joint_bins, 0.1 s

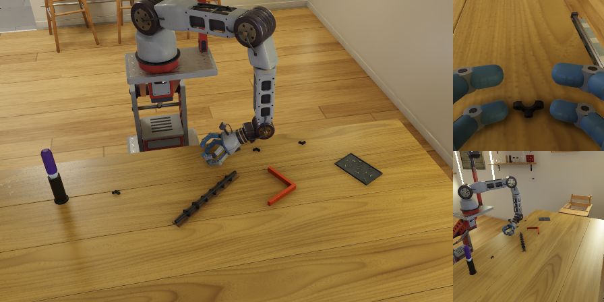R joints -46 77 101 -40 66 -92, 526 116 20, -7 -89 -44, -100 8 0, 39, tips 18 -28 131, 18 27 131, -18 27 130, -18 -27 130. Torso joints 531. Base. Camera 1806 -79 1125, -75 17 -64, 21 98 1

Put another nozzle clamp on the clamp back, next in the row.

128 128 128 128 128 128 76 128 130 128 128 127 128 128 127 128 128 129 128 128 128 128 128
